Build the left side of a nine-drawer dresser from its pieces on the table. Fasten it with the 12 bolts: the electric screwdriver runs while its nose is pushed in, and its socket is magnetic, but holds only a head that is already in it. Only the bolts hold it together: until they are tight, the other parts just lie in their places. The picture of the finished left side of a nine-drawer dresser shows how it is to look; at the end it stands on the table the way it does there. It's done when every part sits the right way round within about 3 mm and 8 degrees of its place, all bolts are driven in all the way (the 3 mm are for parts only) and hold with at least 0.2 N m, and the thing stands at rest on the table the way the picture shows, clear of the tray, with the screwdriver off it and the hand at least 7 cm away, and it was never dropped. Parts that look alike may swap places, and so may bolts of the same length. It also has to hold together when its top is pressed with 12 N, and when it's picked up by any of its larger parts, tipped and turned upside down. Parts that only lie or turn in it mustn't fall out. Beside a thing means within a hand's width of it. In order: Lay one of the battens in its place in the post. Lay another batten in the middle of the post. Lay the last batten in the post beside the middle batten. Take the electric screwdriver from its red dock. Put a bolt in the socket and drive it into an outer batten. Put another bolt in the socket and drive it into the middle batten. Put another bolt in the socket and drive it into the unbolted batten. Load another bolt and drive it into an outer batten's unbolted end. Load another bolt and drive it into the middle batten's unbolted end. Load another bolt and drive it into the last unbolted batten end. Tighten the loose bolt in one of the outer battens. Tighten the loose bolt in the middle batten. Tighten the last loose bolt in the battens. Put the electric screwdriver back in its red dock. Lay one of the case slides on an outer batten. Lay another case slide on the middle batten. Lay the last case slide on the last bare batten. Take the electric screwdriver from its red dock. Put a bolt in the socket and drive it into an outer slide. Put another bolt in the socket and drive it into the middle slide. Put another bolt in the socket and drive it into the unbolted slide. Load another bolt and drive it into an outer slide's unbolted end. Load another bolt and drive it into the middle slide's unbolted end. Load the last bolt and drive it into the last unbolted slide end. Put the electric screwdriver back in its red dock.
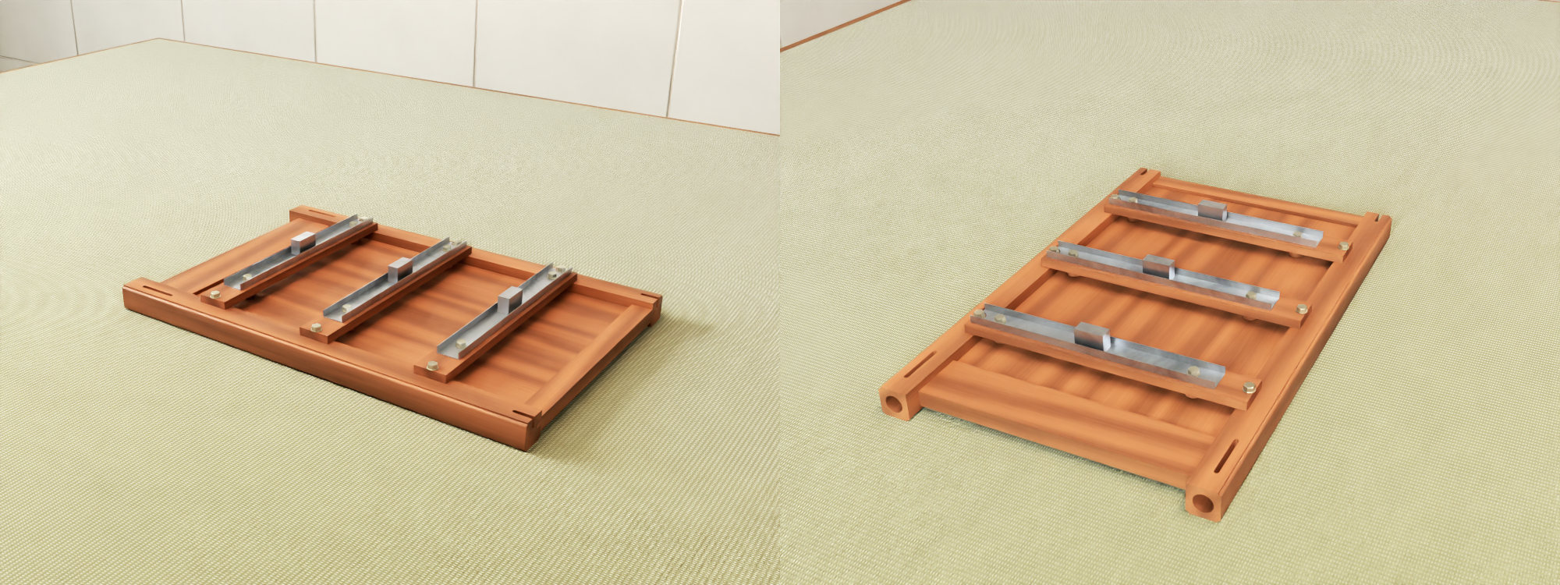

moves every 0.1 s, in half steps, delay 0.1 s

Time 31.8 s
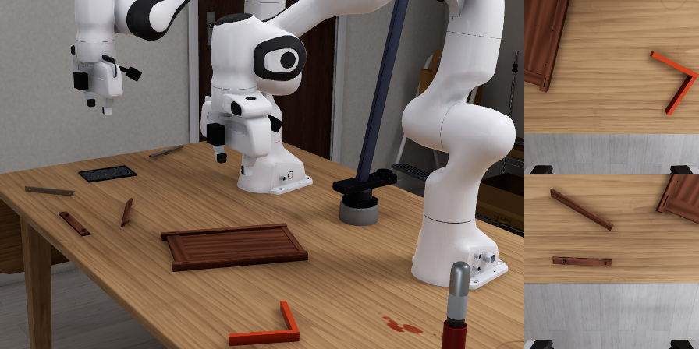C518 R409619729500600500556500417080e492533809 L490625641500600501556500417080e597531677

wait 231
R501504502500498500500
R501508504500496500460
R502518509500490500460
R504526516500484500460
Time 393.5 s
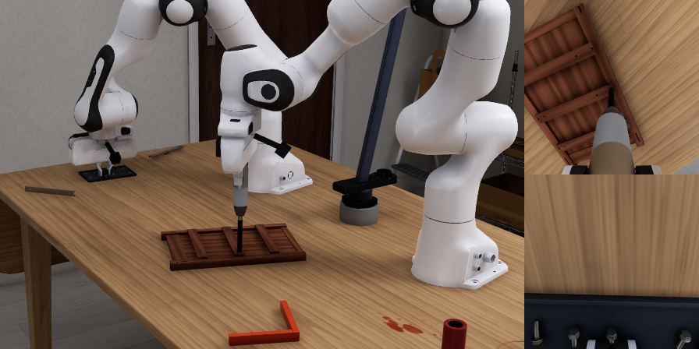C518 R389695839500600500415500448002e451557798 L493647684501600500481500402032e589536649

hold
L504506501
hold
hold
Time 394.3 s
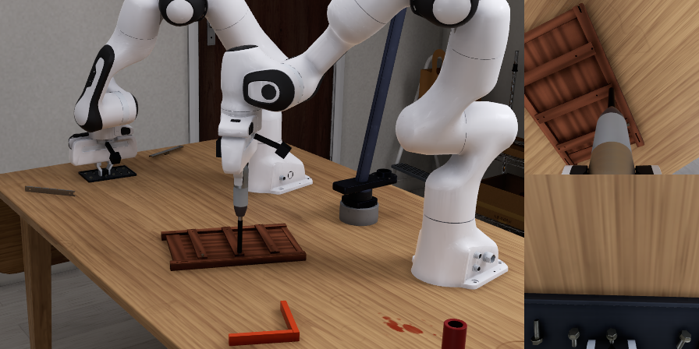C518 R389695839500600500415500448002e451557798 L493647684500600500481500402032e589536649

hold
hold
hold
hold
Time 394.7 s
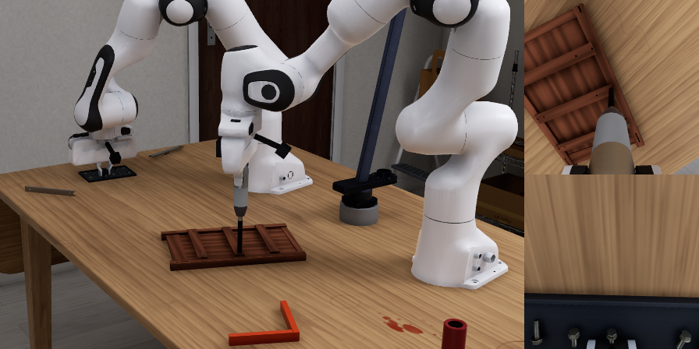C518 R389695839500600500415500448002e451557798 L493647684500600500481500402032e589536649

R501500498 L502502501
R501496498 L502498501
R502488494
R506478487499498498500
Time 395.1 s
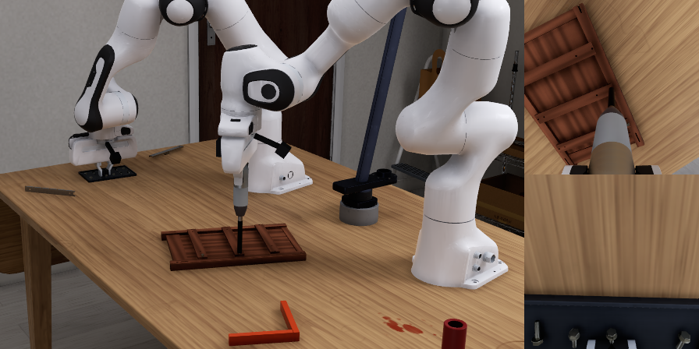C518 R390694839500600500415500448002e452556798 L493646684500600500481500402032e590536649

R512470472497496495500
R518466455496494493500
R527464437495492490500
R536464423492490485500
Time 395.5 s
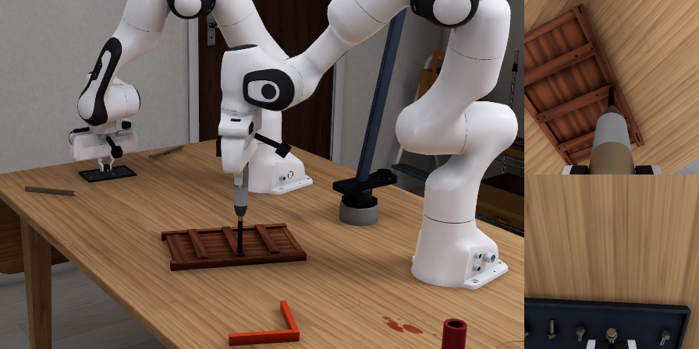C518 R393688832504600498416502445002e460550797 L493646684500600500481500402032e590536649

R542466415492490485500
R545470411490490484500
R545474407490488484500e545474503
R541478406491488483500
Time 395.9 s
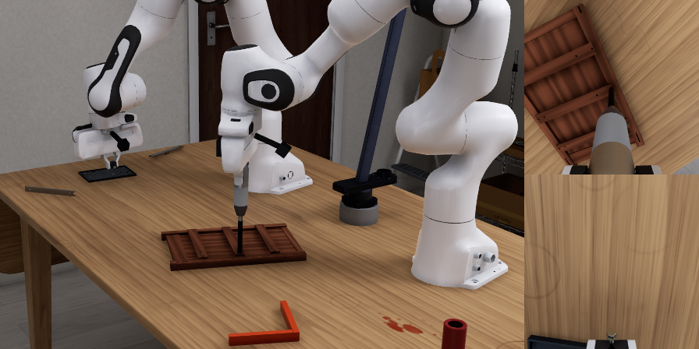C518 R402681814514599492421507439002e471543798 L493646684500600500481500402032e590536649

R541484404489488482500
R540488408488490484500
R540492408488490484500
R543494406488488484500
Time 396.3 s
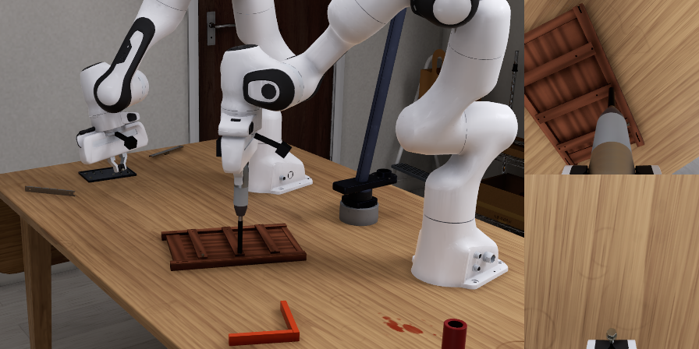C518 R411678794527595487428511432002e476541798 L493646684500600500481500402032e590536649

R545496405486488485500
R545496405486490485500
R545498405486490485500
R543498404486490485500
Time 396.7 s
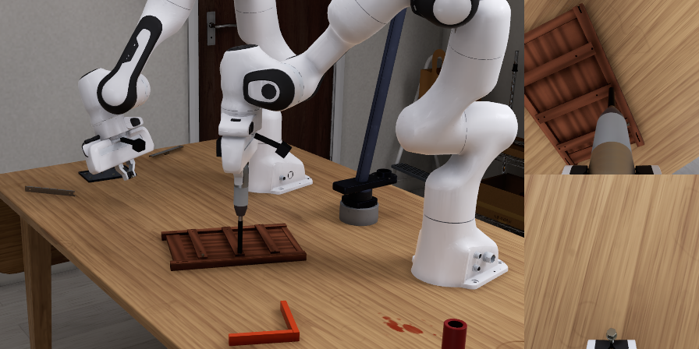C518 R420677774539590481435512425002e478541795 L493646684500600500481500402032e590536649

R544502402486490485500
R542504402486490485500e503516463
R542504402486492485500
R541502404485492487500
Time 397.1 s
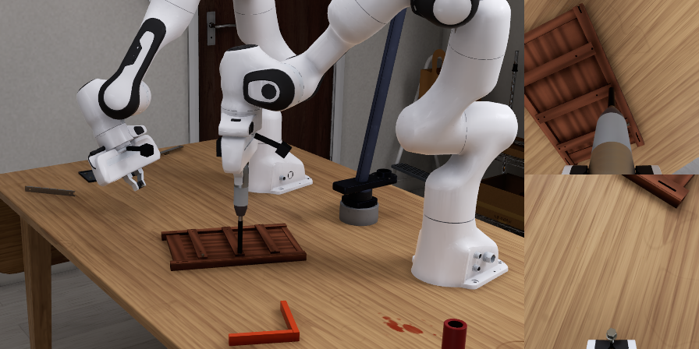C518 R430677753549584477442512419002e478544788 L493646684500600500481500402032e590536649

R543504406485492487500
R543508404483492487500
R545510405483492487500
R545512405483492487500
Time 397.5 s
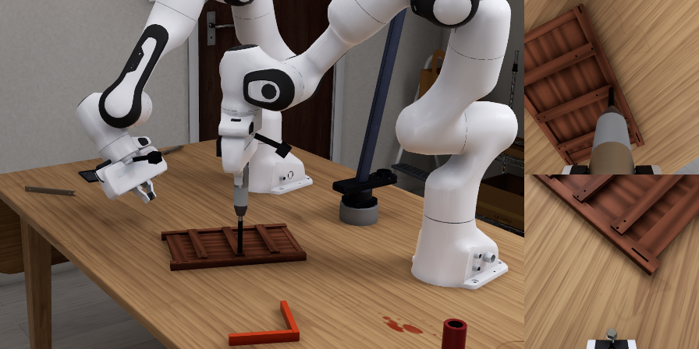C518 R439678733559576472449508415002e478548781 L493646684500600500481500402032e590536649

R543512404483494487500
R542516408483494487500e496536457
R539520418484494489500
R538524428488496492500
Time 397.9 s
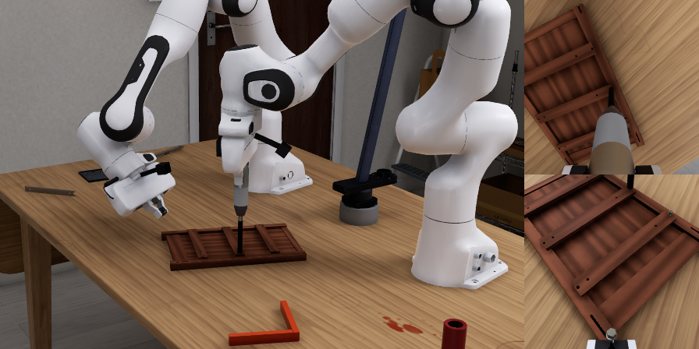C518 R449681713567567468455503411002e477555772 L493646684500600500481500402032e590536649

R531526445492498493500
R527528460493500496500
R518526476
R512520489
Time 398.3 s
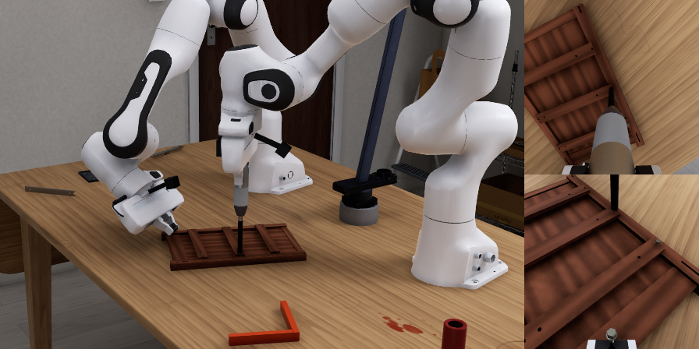C518 R456686703571562466457500410002e476561767 L493646684500600500481500402032e590536649

R506514495
R504510499
hold
hold
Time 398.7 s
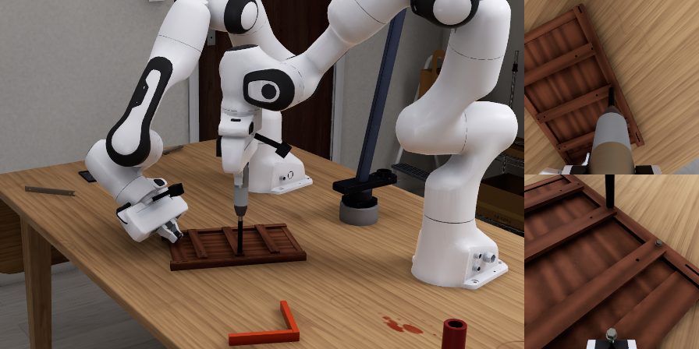C518 R457689702571562465456500410002e476562766 L493646684500600500481500402032e590536649

hold
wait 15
R500502500
R500504500 L501500498
R500506500
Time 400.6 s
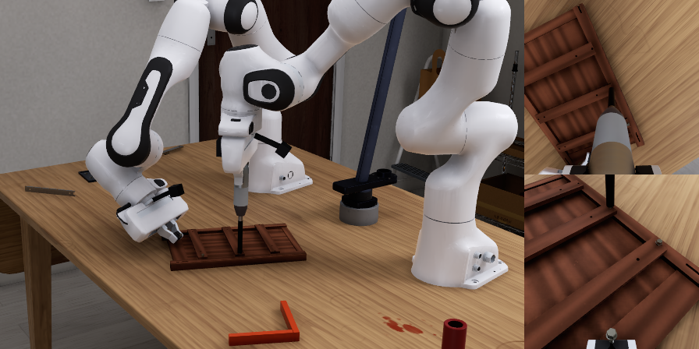C518 R457689702571562465456500410002e476562766 L493646684500600500481500402032e590536649

R500506500
hold
R500502500 L500500500
R499502502
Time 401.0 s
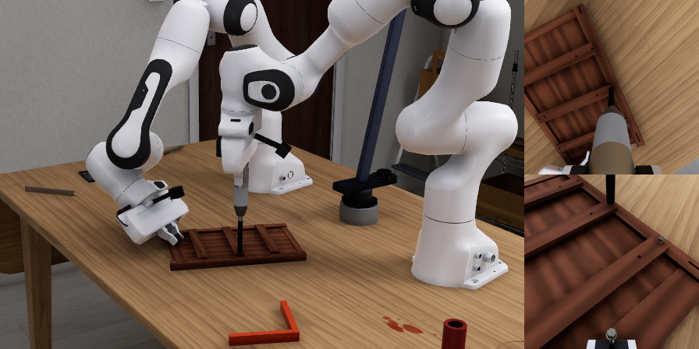C518 R457690702571562465456500410002e475562766 L493646684500600500481500402032e590536649

R499504502 L498500501
hold
R500506500
R500508500 L500498500
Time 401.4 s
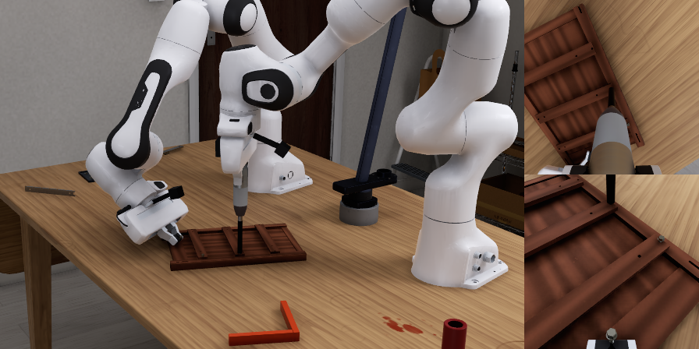C518 R457690702571562465456500410002e475563766 L493646684501600500481500402032e589536649

R500510500
R500512500500500500500
R500514500
L498496499
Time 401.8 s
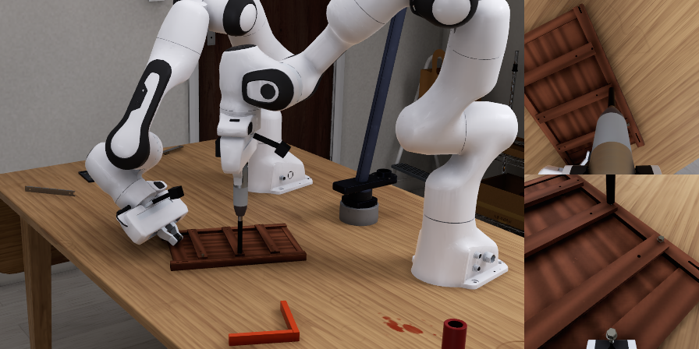C518 R457690702571561465456500410002e475563766 L493646684501600500481500402032e589536649

R502516501 L498492499
L499488502
L499482502
L500478500
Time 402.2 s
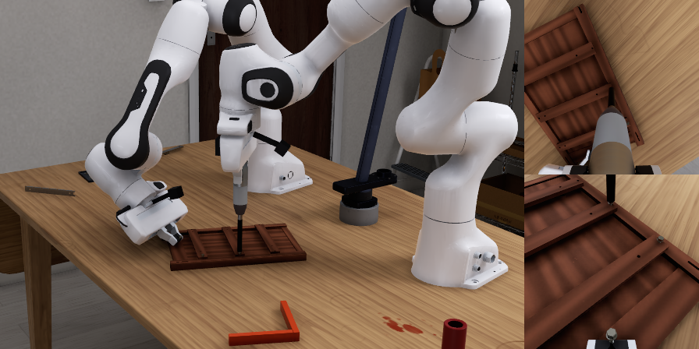C518 R457690702571561465456499410002e475563766 L493645685501600500481500402032e590536648

L500476500
R502512501 L500478500
R502508501 L498480499
R500498500500502500500 L490482499500496500500
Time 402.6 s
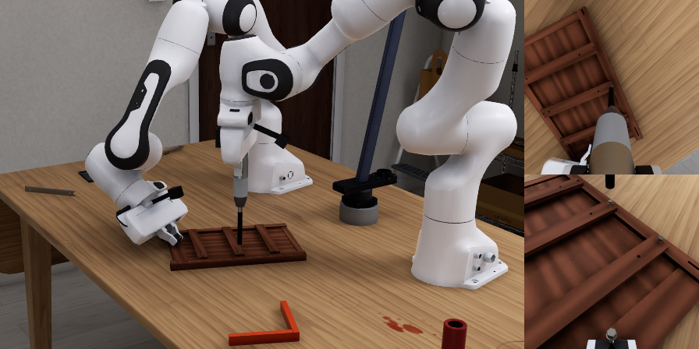C518 R457690702571561465456499410002e475563766 L493640684501600500481500402032e592537645

R496486499499504498500 L482482499500492500500
R490474493495508494500 L468478501500486500500
R485466487492514491500 L454470501500480500500
R480466484489518488500 L441466501500474500500
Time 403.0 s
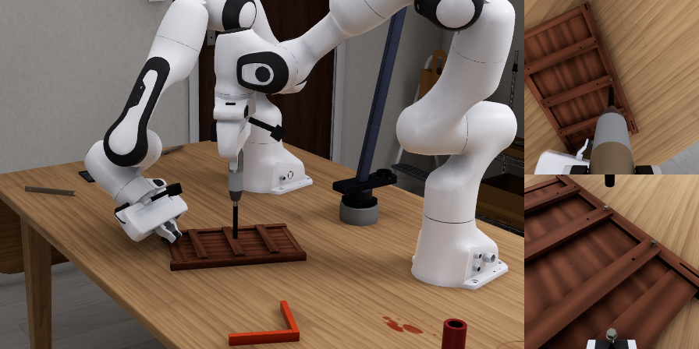C518 R455687701571559460452499412002e474561768 L488636684501600500489500401032e590536650

R474466482486522485500 L432466498500470500500
R471468479484524483500 L425462500499468502500e459498554
R469470478482526482500 L421460499499466502500
R471472479482526482500 L420462497499466502500
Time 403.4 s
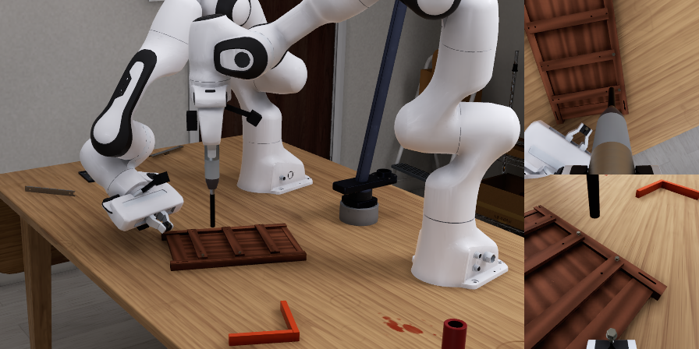C518 R450679696568546443438496422002e470560771 L473629684502600501512501401032e581536659

R468470480483526480500 L421466499499468502500
R471470477483524480500 L420466503499468502500
R473472477485522481500e487508502 L422468504500468500500
R482476476486518483500 L429472500500470500500
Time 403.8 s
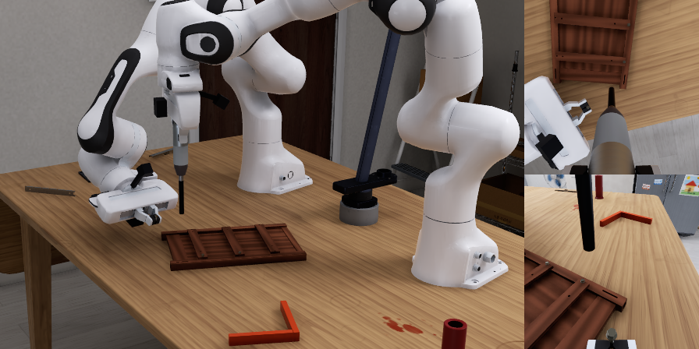C518 R443673692561529427424497435002e467561773 L456621684502600501537500407032e567544653

R491482474487516488500 L439476501499474502500
R497488476490512491500 L451482502499478502500
R500490479495506494500 L465490504500484500500
R503494484499502498500 L479496502500492500500
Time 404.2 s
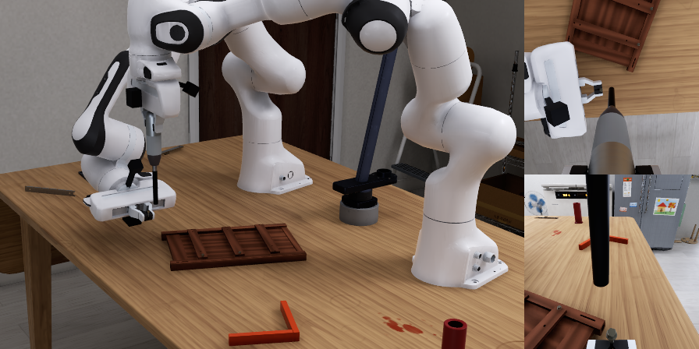C518 R442670686556518419418500443002e466562773 L444617684502600501554500416032e558550653

R505498489 L491500502
R506500495 L496498499499500502500
hold
L500498500
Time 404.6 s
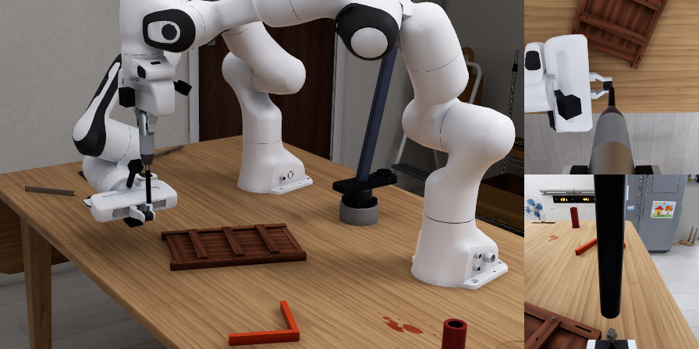C518 R442669685555518419417500444002e466562772 L442618685502600501555500417032e557551654

hold
hold
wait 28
L500502500
L500506500
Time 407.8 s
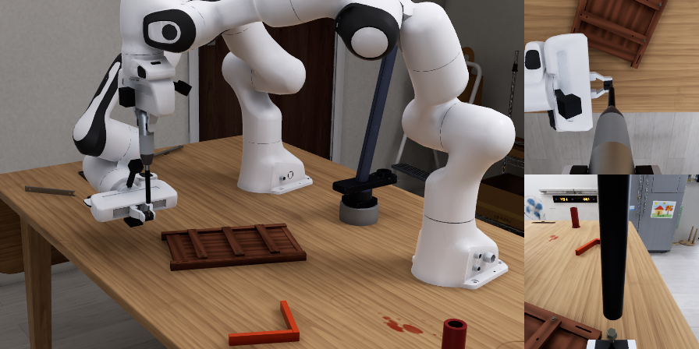C518 R442669685555518419417500444002e466562772 L442618685501600501555500417032e557551654

L502512501
L501512502
L502512501
L500510500
